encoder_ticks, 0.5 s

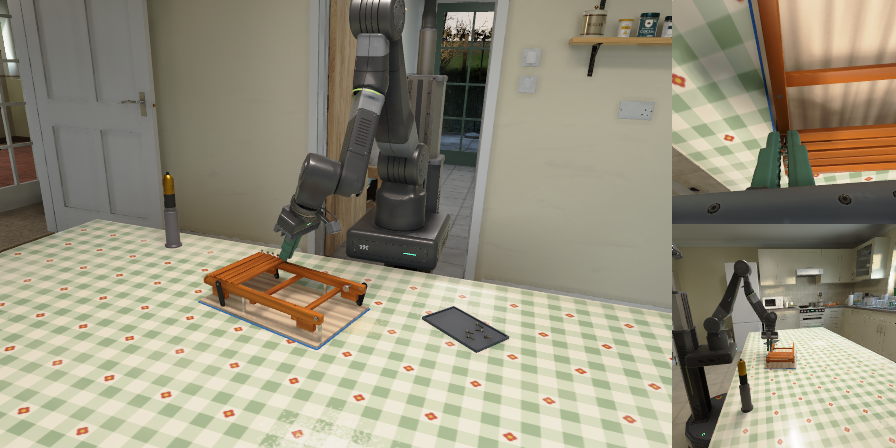R joints 6 41 111 -39 40 130, 434 -183 84, -12 -39 -91, 97 -24 -2, 6. Torso joints 432. Base. Camera 1383 274 504, -90 -32 -31, -34 94 3
2121,2515,3307,1603,2499,3527,6,432,0,0,2048

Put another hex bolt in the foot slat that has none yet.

2120,2515,3306,1605,2501,3525,21,432,0,0,2048
